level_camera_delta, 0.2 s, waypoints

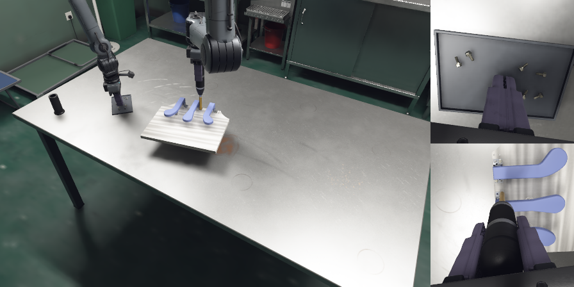R -57 645 1100, -1 100 0, -15 0 -99, 36. L -454 884 1247, 6 100 1, 19 0 -98, 2. Base. Camera 900, 1 68 74, 100 -1 0

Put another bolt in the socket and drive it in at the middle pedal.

R500500500500499500464 L500501500500500500498 B500500500
